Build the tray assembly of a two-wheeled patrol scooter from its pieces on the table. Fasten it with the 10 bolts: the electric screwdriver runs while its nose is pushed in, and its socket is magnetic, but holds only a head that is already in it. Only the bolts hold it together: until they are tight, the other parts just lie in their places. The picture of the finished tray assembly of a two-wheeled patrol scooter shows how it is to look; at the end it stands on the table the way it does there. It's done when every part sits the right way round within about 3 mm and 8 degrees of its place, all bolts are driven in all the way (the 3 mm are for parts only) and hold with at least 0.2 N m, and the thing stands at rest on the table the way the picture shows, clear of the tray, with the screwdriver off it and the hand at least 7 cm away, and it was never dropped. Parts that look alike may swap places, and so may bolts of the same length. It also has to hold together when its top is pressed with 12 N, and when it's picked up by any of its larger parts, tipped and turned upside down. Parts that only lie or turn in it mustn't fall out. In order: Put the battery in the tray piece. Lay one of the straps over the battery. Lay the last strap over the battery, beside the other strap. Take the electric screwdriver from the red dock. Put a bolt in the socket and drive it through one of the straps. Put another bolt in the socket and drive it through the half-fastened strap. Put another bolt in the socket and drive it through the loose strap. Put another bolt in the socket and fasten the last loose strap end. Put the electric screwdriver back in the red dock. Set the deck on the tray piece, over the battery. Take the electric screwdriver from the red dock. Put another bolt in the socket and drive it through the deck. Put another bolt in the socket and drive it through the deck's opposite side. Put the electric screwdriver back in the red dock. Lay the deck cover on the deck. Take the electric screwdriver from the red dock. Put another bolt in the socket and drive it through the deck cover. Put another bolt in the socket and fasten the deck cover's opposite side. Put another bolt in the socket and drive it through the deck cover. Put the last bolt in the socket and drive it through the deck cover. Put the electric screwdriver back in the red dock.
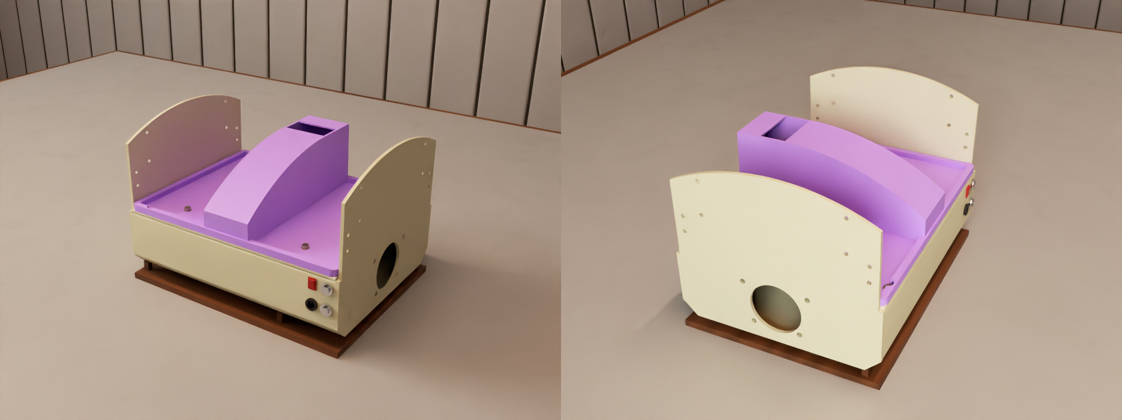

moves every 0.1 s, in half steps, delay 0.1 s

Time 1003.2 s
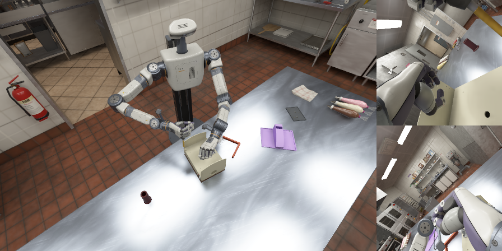C549 R493692420597502523524492403000t515532622i521540621m505537620r490539574l478537572e371691474 L507731386487579440562553557004t518467607i518440608m507456574r490460566l479461560e551724504

R491462491497530501500
R490460489497534501500
R491452487499540497500
R492448485503546495500
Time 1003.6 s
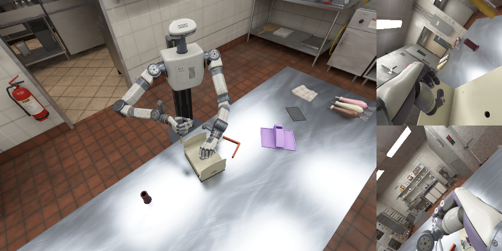C549 R491682416600503496496491400000t515532622i521540621m505537620r490539574l478537572e375711479 L507731386487579440562553557004t518467607i518440608m507456574r490460566l479461560e551724504

R492450485503542493500i495488493
R493456488503534495500
R497470492502524496500t503516495
R502478496502514496500
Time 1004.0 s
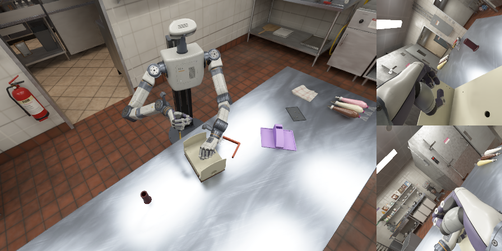C549 R489674413596499472472494404000t515532622i521540622m505537620r490539573l478537572e384719478 L507731386487579440562553557004t518467607i518440608m507456574r490460566l479461560e551724504

hold
hold
hold
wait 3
R499498502502500501500 B498504500
